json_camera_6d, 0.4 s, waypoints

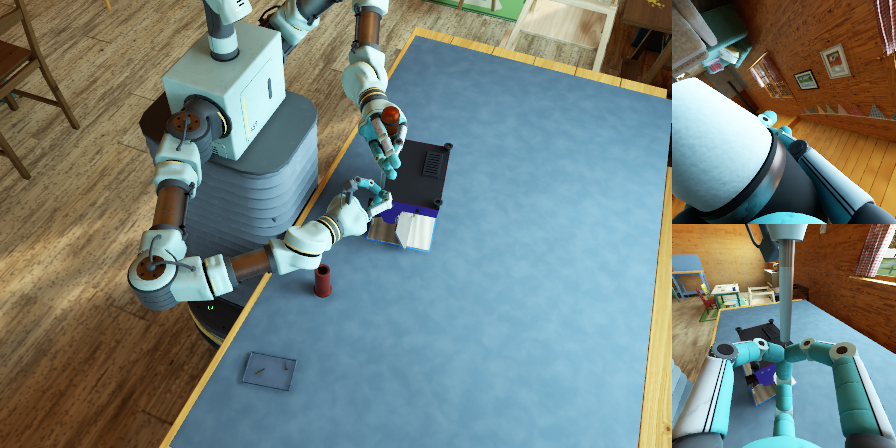R 99 -69 1228, 69 -49 54, 58 82 0, 0, tips 0 -8 132, 6 5 132, -6 4 132. L 113 -112 1047, 22 79 -57, 97 -18 14, 20, tips 0 -20 140, 12 -12 155, -15 -7 155. Base. Camera 2034, 1 -61 -79
{"right": {"position": [0.099, -0.069, 1.228], "rotation": [0.438, -0.309, -0.844, 0.575, 0.818, -0.001], "gripper": 0.000, "thumb": [0.000, -0.008, 0.132], "index": [0.006, 0.005, 0.132], "middle": [-0.006, 0.004, 0.132]}, "left": {"position": [0.113, -0.112, 1.047], "rotation": [-0.006, 0.587, 0.809, 0.974, -0.178, 0.137], "gripper": 0.020, "thumb": [0.000, -0.020, 0.140], "index": [0.012, -0.012, 0.155], "middle": [-0.015, -0.007, 0.155]}, "base": [0.000, 0.000, 0.000]}

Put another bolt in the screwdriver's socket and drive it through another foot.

{"right": {"position": [0.102, -0.068, 1.226], "rotation": [0.438, -0.309, -0.844, 0.575, 0.818, -0.001], "gripper": 0.001, "thumb": [0.000, -0.005, 0.130], "index": [0.003, 0.002, 0.129], "middle": [-0.002, 0.001, 0.129]}, "left": {"position": [0.113, -0.112, 1.046], "rotation": [-0.006, 0.587, 0.810, 0.974, -0.179, 0.137], "gripper": 0.028, "thumb": [0.007, -0.035, 0.128], "index": [0.015, -0.005, 0.155], "middle": [-0.016, 0.001, 0.154]}, "base": [0.000, 0.000, 0.000]}
